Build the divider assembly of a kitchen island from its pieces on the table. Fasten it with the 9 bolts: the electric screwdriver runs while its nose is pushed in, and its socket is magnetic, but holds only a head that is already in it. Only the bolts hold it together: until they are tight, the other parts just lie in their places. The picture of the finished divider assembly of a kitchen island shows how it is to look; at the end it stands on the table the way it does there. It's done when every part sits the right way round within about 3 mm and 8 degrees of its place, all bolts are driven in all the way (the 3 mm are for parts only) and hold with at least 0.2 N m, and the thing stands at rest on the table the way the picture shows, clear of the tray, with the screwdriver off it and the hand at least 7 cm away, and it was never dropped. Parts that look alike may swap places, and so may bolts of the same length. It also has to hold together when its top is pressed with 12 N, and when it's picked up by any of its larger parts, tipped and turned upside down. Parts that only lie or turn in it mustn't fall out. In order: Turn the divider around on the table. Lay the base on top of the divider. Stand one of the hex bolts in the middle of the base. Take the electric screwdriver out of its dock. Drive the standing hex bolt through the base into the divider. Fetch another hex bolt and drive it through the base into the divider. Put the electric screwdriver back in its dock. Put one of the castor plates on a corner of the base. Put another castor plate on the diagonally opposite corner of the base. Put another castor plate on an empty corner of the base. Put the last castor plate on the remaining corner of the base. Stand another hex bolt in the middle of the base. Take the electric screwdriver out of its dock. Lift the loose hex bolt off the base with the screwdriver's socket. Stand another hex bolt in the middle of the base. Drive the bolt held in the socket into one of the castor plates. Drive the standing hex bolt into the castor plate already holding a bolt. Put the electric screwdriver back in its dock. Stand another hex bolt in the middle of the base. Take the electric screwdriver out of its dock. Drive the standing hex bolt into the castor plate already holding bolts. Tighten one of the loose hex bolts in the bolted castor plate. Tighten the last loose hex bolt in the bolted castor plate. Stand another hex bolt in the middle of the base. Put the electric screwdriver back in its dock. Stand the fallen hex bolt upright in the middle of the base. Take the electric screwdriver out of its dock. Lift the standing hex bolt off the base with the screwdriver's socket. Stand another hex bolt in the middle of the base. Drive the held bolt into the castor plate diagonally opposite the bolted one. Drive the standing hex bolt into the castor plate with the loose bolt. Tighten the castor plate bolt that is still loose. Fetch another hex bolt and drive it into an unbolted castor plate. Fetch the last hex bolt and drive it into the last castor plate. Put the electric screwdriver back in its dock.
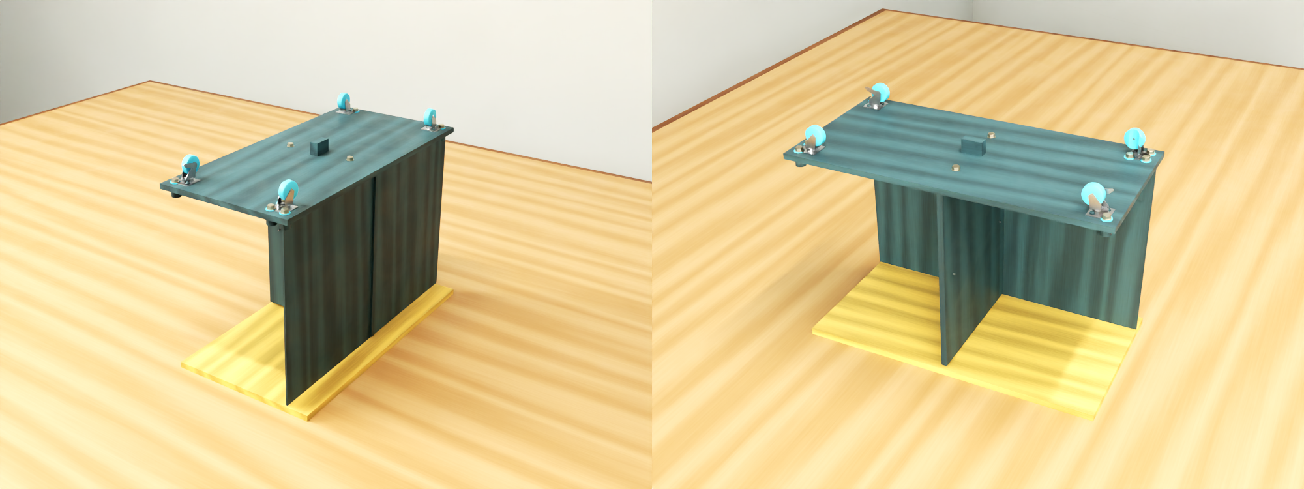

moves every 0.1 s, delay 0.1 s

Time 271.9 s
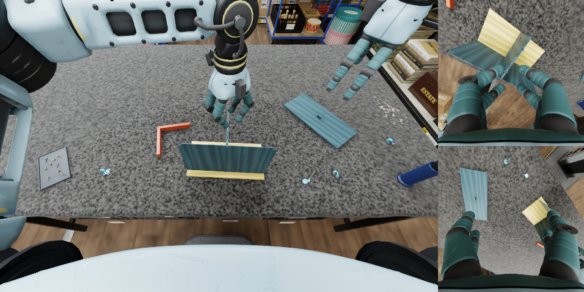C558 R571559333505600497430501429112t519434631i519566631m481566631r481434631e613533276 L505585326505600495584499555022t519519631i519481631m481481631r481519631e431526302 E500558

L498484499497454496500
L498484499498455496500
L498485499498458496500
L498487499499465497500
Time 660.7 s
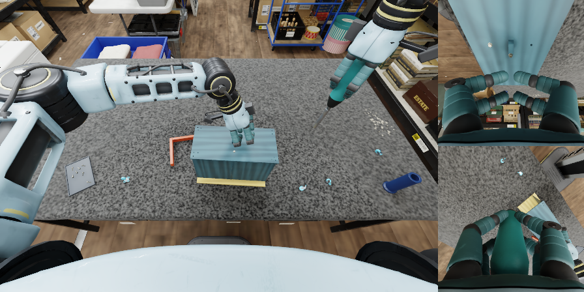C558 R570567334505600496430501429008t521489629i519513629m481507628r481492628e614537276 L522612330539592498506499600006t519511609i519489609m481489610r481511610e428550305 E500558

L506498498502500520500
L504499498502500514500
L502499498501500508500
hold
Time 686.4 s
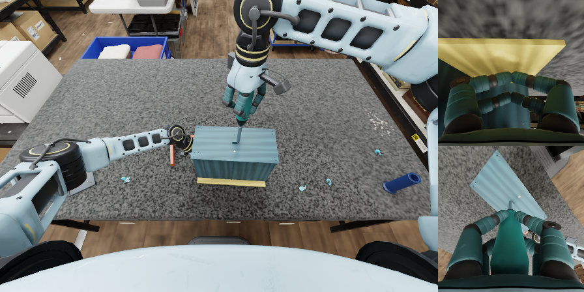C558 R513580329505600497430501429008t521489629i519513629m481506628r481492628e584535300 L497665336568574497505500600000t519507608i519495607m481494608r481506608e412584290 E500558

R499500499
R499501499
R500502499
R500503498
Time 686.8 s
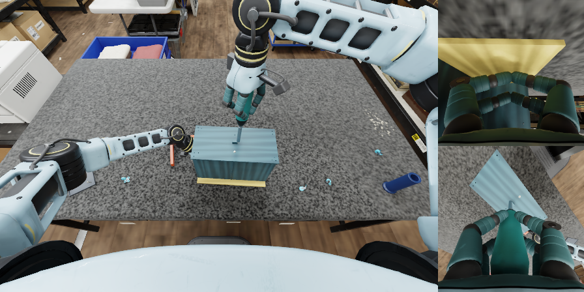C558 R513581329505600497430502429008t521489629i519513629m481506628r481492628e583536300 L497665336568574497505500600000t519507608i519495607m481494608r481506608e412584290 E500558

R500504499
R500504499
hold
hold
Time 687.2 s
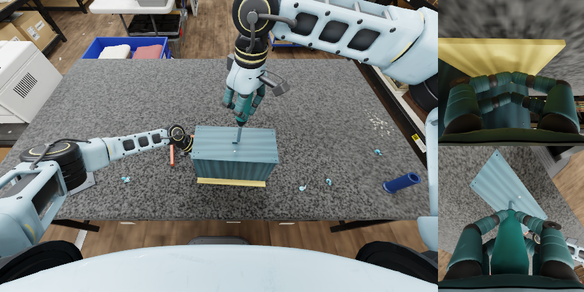C558 R513581330505600497430502429008t521489629i519513629m481506628r481492628e583536301 L497665336568574497505499600000t519507608i519495607m481494608r481506608e412584290 E500558

hold
hold
hold
hold
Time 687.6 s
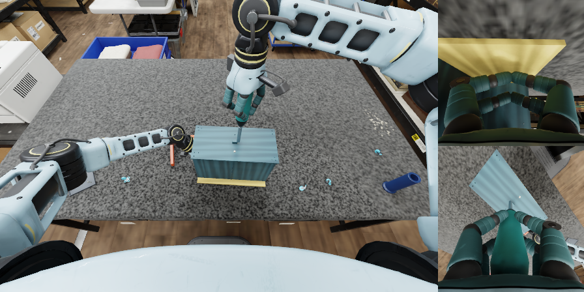C558 R513581330505600497430502429008t521489629i519513629m481506628r481492628e583536301 L497665336568574497505499600000t519507608i519495607m481494608r481506608e412584290 E500558

hold
hold
hold
hold
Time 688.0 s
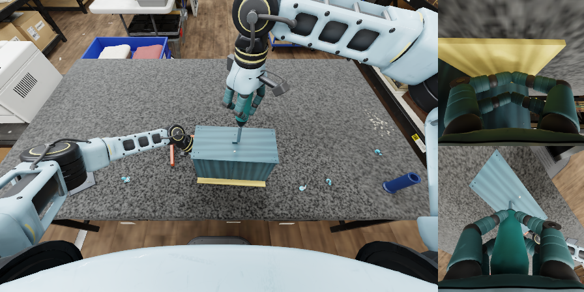C558 R513581330505600497430502429008t521489629i519513629m481506628r481492628e583536301 L497665336568574497505499600000t519507608i519495607m481494608r481506608e412584290 E500558

hold
hold
R500501499
R501499499
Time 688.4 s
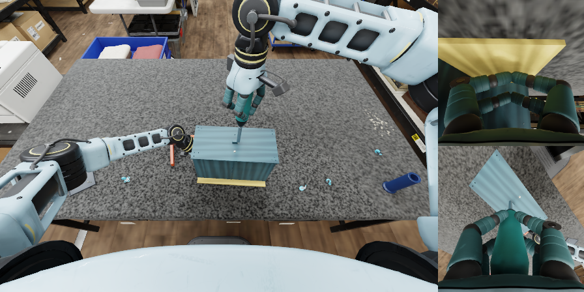C558 R513581330505600497430502429008t521489629i519513629m481506628r481492628e583536301 L497665336568574497505499600000t519507608i519495607m481494608r481506608e413584290 E500558

R502498499
R502497499
R501497499
R501498499
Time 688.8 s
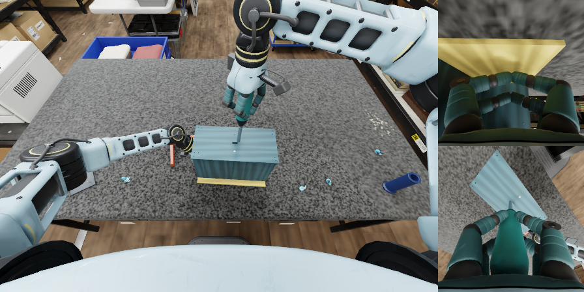C558 R513581330505600497430501429008t521489629i519513629m481506628r481492628e584536300 L497665336568574497505500600000t519507608i519495607m481494608r481506608e413584290 E500558

hold
hold
hold
hold
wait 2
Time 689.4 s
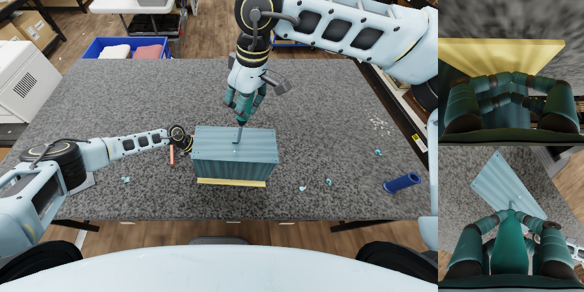C558 R513581329505600497430501429008t521489629i519513629m481506628r481492628e584536300 L497665336568574497505500600000t519507608i519495607m481494608r481506608e412584289 E500558

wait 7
R500494498
R500486498
R498482505
R495482515
R492486523
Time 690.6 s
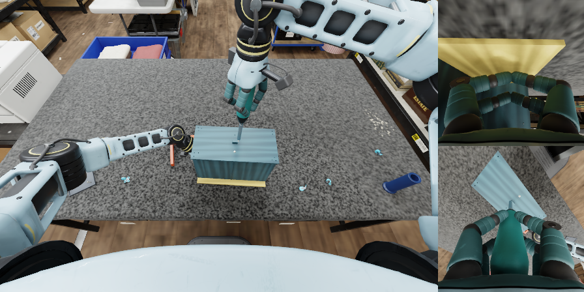C558 R513577330505600497430501429008t521489629i519513629m481506628r481492628e584535300 L497665336568574497505500600000t519507608i519495607m481494608r481506608e412584290 E500558

R491491525
R493494519
hold
hold
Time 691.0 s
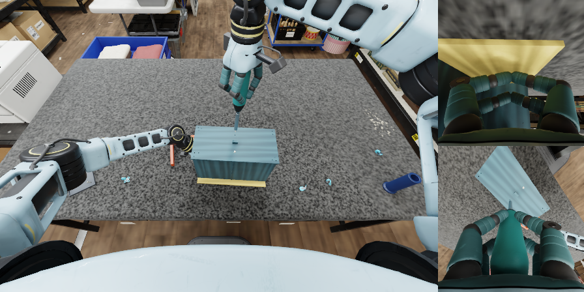C558 R511574337505600496430501429008t521489629i519513629m481506628r481492628e578533302 L498665336568574497505500600000t519507608i519495607m481494608r481506608e413584289 E500558

R500498500
hold
hold
hold
hold
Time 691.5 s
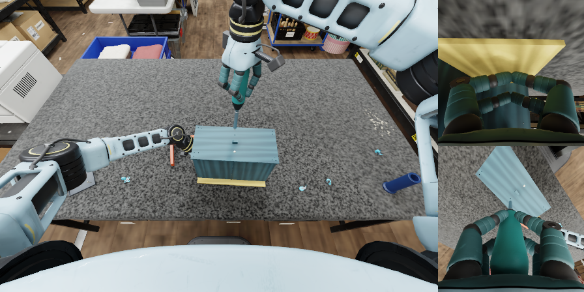C558 R510574338505600497430501429008t521489629i519513629m481506628r481492628e577533302 L497665336568574497505500600000t519507608i519495607m481494608r481506608e412584289 E500558

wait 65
R501500498
R502505497500499500500
R503510497
R503512497
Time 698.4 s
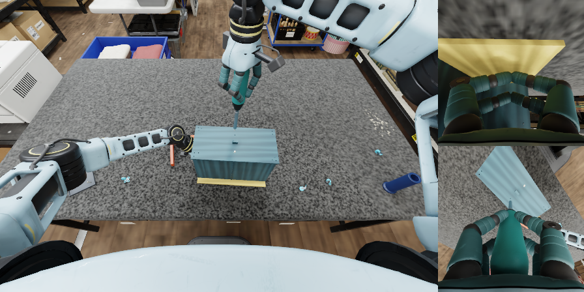C558 R510575338505600497430501429008t521489629i519513629m481506628r481492628e577533302 L497665336568574497505500600000t519507608i519495607m481494608r481506608e412584289 E500558

R502511498
hold
hold
R500500498
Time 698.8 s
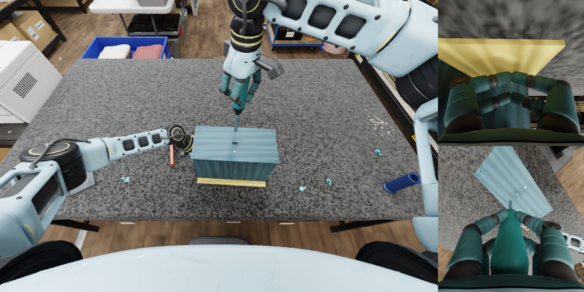C558 R511579338505600497430501428008t521489629i519513629m481506628r481492628e578535302 L497665336568574497505500600000t519507608i519495607m481494608r481506608e412584289 E500558

hold
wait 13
R500499498
R500500498
hold
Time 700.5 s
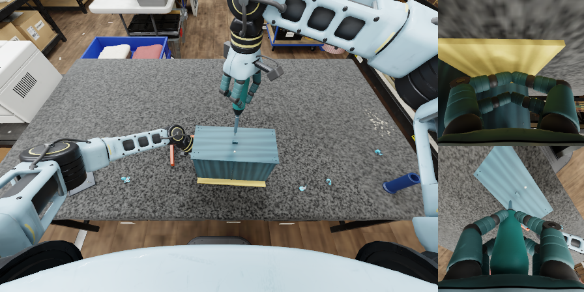C558 R511579338505600497430501428008t521489629i519513629m481506628r481492628e579535302 L497665336568574497505500600000t519507608i519495607m481494608r481506608e412584289 E500558

R500500498
hold
hold
hold
hold
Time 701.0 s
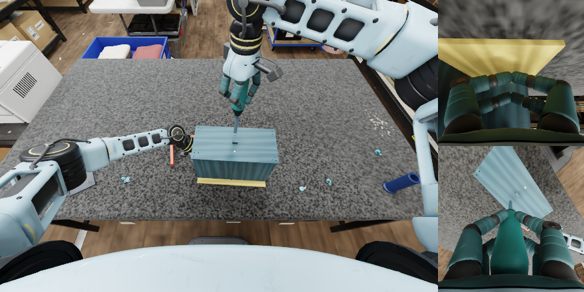C558 R511580338505600497430501428008t521489629i519513629m481506628r481492628e579536302 L497665336568574497505500600000t519507608i519495607m481494608r481506608e412584289 E500558

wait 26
R501499499
hold
hold
R500499498
hold
hold
hold
hold
hold
hold
hold
hold
hold
hold
hold
hold
hold
R500498499
hold
hold
hold
hold
hold
hold
hold
hold
hold
hold
hold
hold
hold
hold
hold
R500500498
R500501498
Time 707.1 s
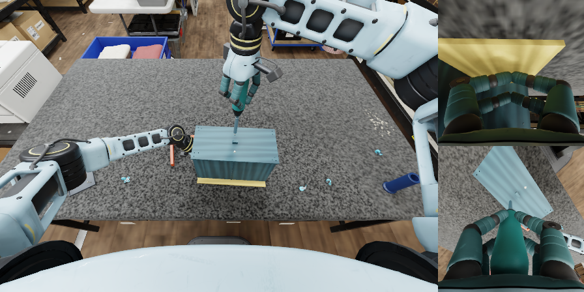C558 R511580338505600497430501428008t521489629i519513629m481506628r481492628e579536302 L497665336568574497505500600000t519507608i519495607m481494608r481506608e412584289 E500558

hold
R501501499
hold
hold
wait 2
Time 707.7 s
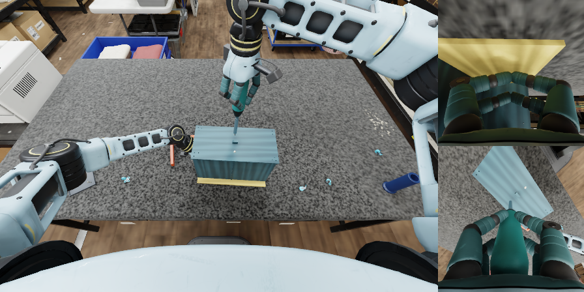C558 R511581338505600497430501428008t521489629i519513629m481506628r481492628e579536302 L497665336568574497505499600000t519507608i519495607m481494608r481506608e413584290 E500558

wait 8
R500497498
R500490498
R498484499
R498480501500501501500
R497483501
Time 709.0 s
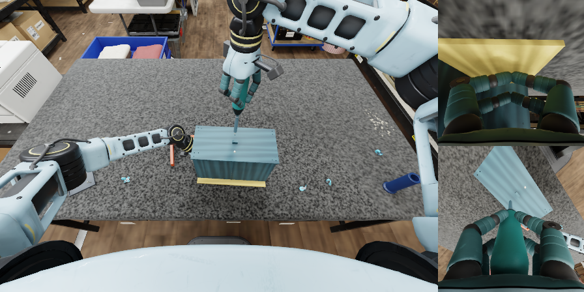C558 R511578338505600497430501428008t521489629i519513629m481506628r481492628e578535302 L497665336568574497505500600000t519507608i519495607m481494608r481506608e412584289 E500558

R498488501
hold
R500497500500500500500
hold
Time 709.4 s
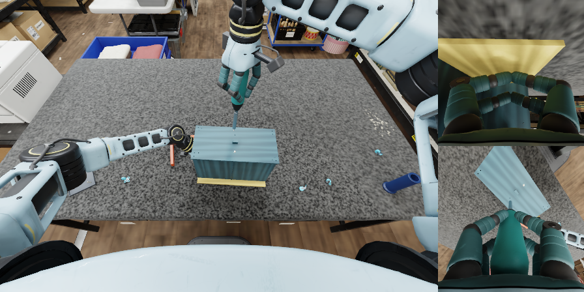C558 R510575339504600497430500429008t521489629i519513629m481506628r481492628e577534302 L497665336568574497505500600000t519507608i519495607m481494608r481506608e412584289 E500558

hold
hold
hold
hold
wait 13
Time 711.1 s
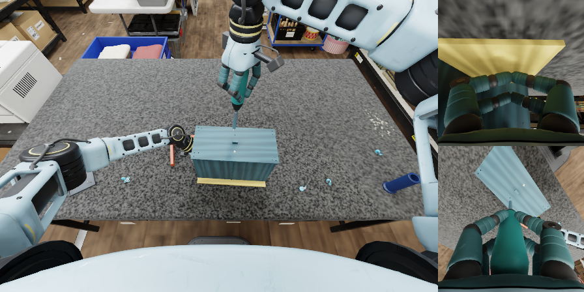C558 R510575339504600496430500429008t521489629i519513629m481506628r481492628e577534302 L497665336568574497505500600000t519507608i519495607m481494608r481506608e412584289 E500558

hold
hold
hold
hold
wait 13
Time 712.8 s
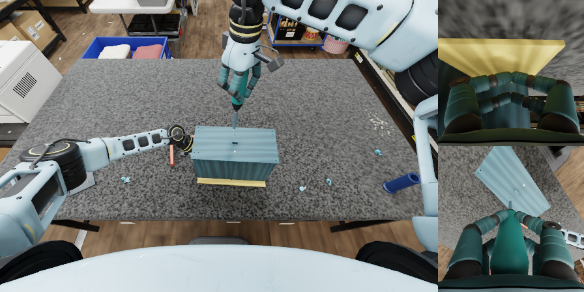C558 R510575339504600496430500429008t521489629i519513629m481506628r481492628e577534302 L497665336568574497505500600000t519507608i519495607m481494608r481506608e412584289 E500558

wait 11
R501498498
R503502497
R505507496
R504510496500500499500
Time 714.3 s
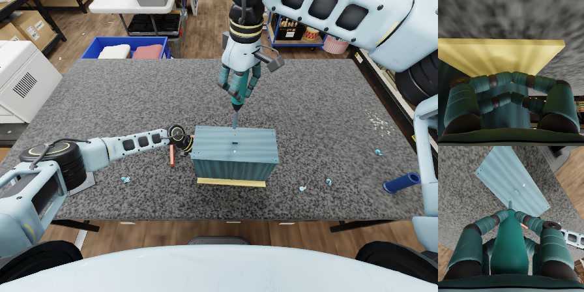C558 R510575339504600496430500429008t521489629i519513629m481506628r481492628e577534302 L497665336568574497505500600000t519507608i519495607m481494608r481506608e412584289 E500558

R503510497
R501507498
hold
hold
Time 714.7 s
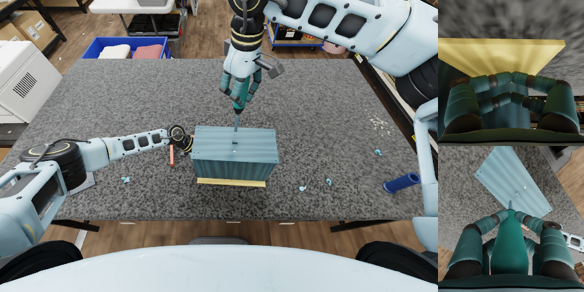C558 R511579338505600496430501429008t521489629i519513629m481506628r481492628e578535302 L497665336568574497505500600000t519507608i519495607m481494608r481506608e412584289 E500558

hold
hold
hold
hold
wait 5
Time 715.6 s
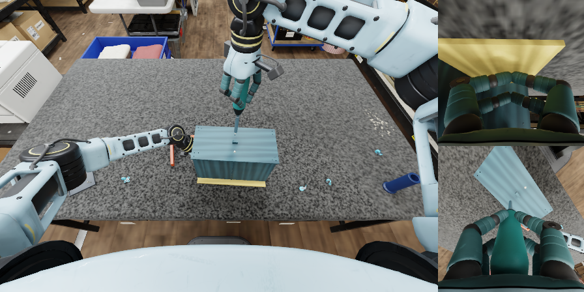C558 R511579338505600496430501429008t521489629i519513629m481506628r481492628e578535302 L497665336568574497505500600000t519507608i519495607m481494608r481506608e412584289 E500558

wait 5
R500499498
R500500498
R500501499
R500501499
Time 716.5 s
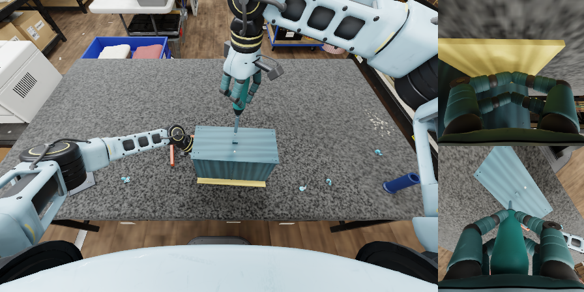C558 R511579338505600496430501429008t521489629i519513629m481506628r481492628e578536302 L497665336568574497505500600000t519507608i519495607m481494608r481506608e412584289 E500558

hold
hold
hold
hold
hold
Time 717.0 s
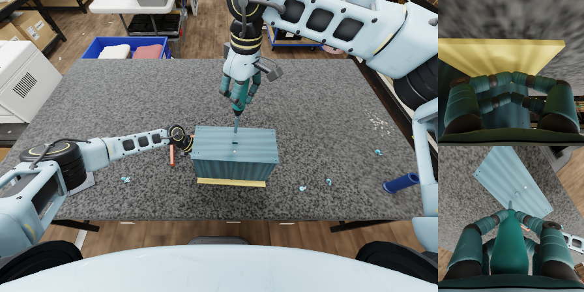C558 R511580338505600496430501429008t521489629i519513629m481506628r481492628e578536302 L497665336568574497505500600000t519507608i519495607m481494608r481506608e412584289 E500558

hold
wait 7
R500499499
R501500499
R501501499
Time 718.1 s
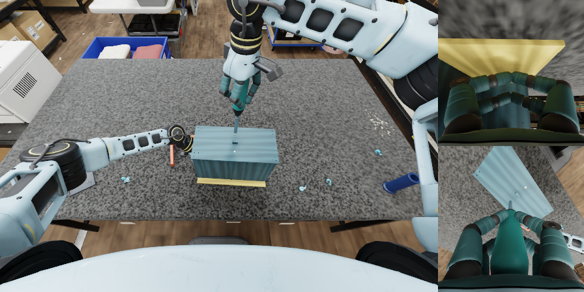C558 R511580338505600496430501429008t521489629i519513629m481506628r481492628e578536302 L497665336568574497505500600000t519507608i519495607m481494608r481506608e412584289 E500558

R501501498
hold
R500500498
R500501498
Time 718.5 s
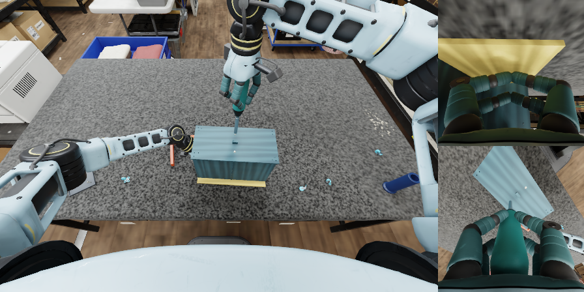C558 R511581338505600496430501429008t521489629i519513629m481506628r481492628e579536302 L497665336568574497505500600000t519507608i519495607m481494608r481506608e412584289 E500558

hold
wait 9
R500499498
R501493498
R501486499
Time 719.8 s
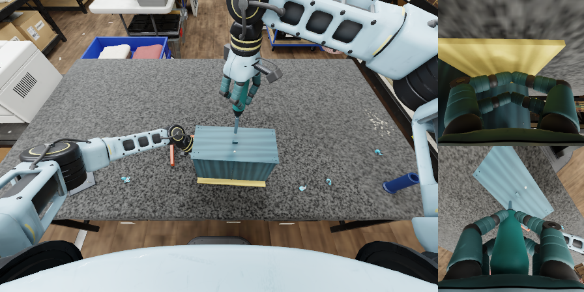C558 R511581338505600497430501429008t521489629i519513629m481506628r481492628e579536302 L497665336568574497505500600000t519507608i519495607m481494608r481506608e413584290 E500558

R499481500
R498480501500500501500
R497485501
hold
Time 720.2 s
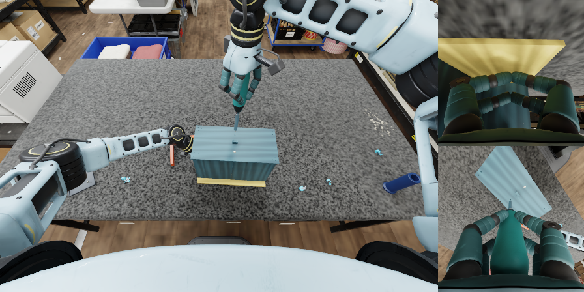C558 R511576338505600496430501429008t521489629i519513629m481506628r481492628e578534302 L497665336568574497505500600000t519507608i519495607m481494608r481506608e412584289 E500558

hold
R500497498501500500500
hold
L500500499
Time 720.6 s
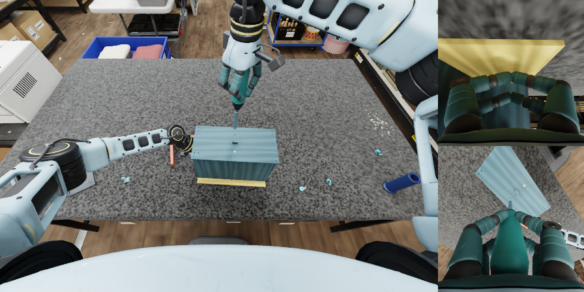C558 R510575339504600496430501429008t521489629i519513629m481506628r481492628e577534302 L497665336568574497505500600000t519507608i519495607m481494608r481506608e412584289 E500558

hold
hold
hold
hold
hold
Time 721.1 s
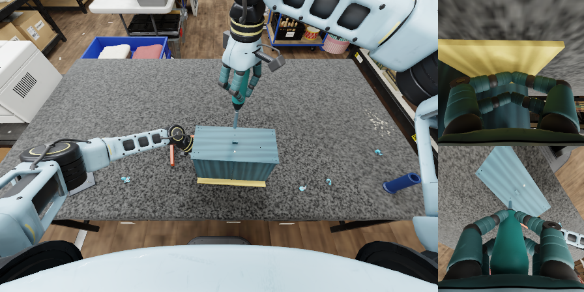C558 R510574338504600497430501429008t521489629i519513629m481506628r481492628e577534302 L497665336568574497505500600000t519507608i519495607m481494608r481506608e413584289 E500558

hold
hold
hold
hold
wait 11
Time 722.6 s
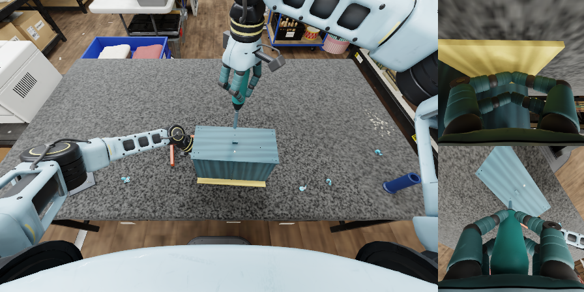C558 R510574338504600497430501429008t521489629i519513629m481506628r481492628e577534302 L497665336568574497505500600000t519507608i519495607m481494608r481506608e413584289 E500558

hold
hold
hold
hold
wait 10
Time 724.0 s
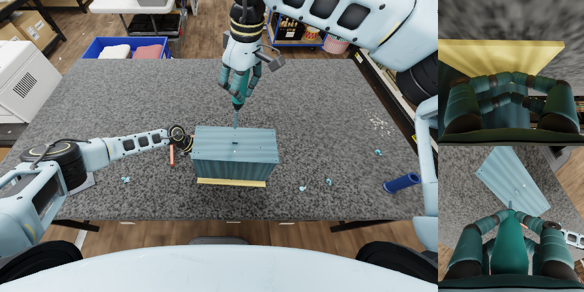C558 R510574338504600497430501429008t521489629i519513629m481506628r481492628e577534302 L497665336568574497505500600000t519507608i519495607m481494608r481506608e413584289 E500558

hold
hold
hold
hold
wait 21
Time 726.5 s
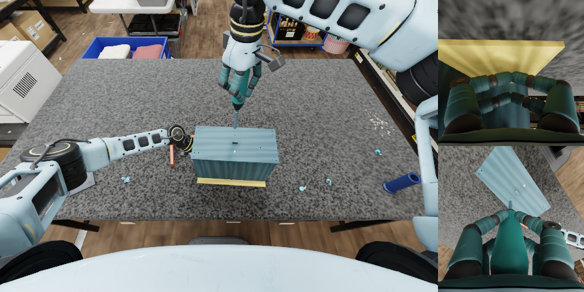C558 R510574338504600497430501429008t521489629i519513629m481506628r481492628e577534302 L497665336568574497505500600000t519507608i519495607m481494608r481506608e413584289 E500558

hold
hold
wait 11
R502503498
R503509496
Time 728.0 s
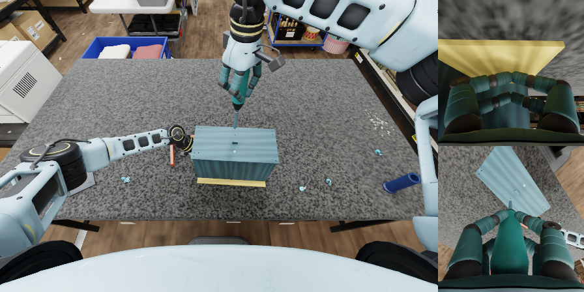C558 R510574338504600497430501429008t521489629i519513629m481506628r481492628e577534302 L497665336568574497505500600000t519507608i519495607m481494608r481506608e413584289 E500558

R504512496
R503512496
R501508497
R500504498
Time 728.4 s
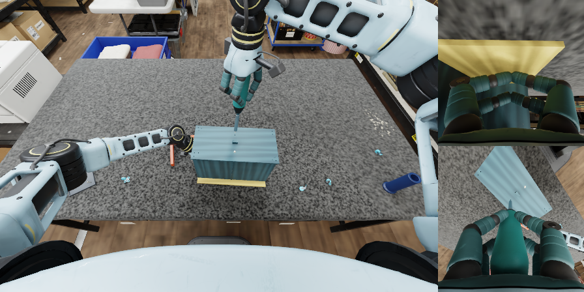C558 R511578338504600497430501429008t521489629i519513629m481506628r481492628e579535302 L497665336568574497505500600000t519507608i519495607m481494608r481506608e413584289 E500558

hold
hold
hold
hold
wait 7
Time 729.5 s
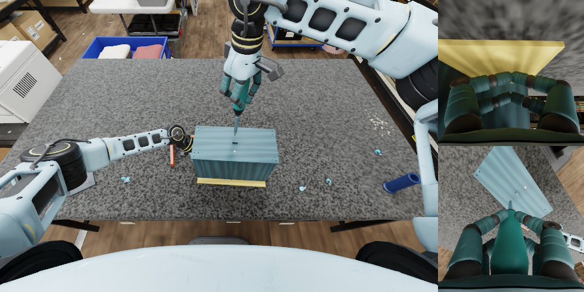C558 R511579338504600497430501429008t521489629i519513629m481506628r481492628e579536302 L497665336568574497505500600000t519507608i519495607m481494608r481506608e413584289 E500558

hold
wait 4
R500500498
hold
R500501498
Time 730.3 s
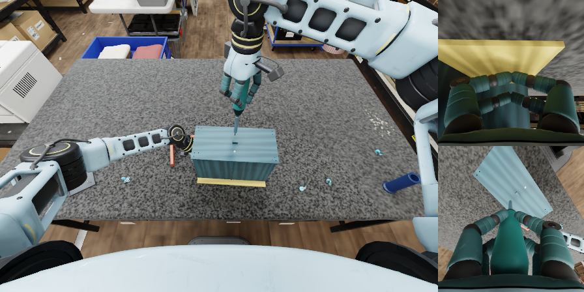C558 R511580338504600497430501429008t521489629i519513629m481506628r481492628e579536302 L497665336568574497505500600000t519507608i519495607m481494608r481506608e413584289 E500558

hold
hold
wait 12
R500500498
hold
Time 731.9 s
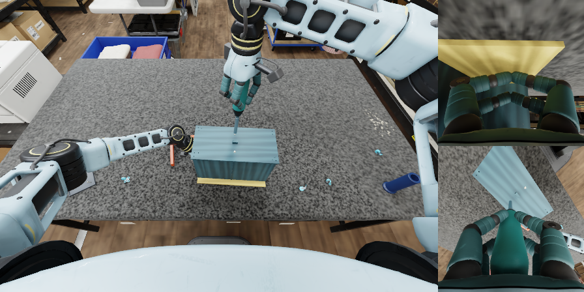C558 R511580338504600497430501429008t521489629i519513629m481506628r481492628e579536302 L497665336568574497505500600000t519507608i519495607m481494608r481506608e413584289 E500558

R501501499
R501501499
hold
hold
